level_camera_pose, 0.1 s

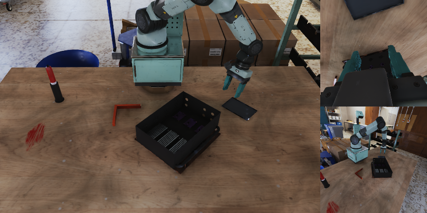R 329 754 930, -21 96 -16, 62 0 -79, 60. Camera 897, 0 67 74, 100 0 0
R582688483479596484562500421060

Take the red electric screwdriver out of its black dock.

R577687471477597488547500412057
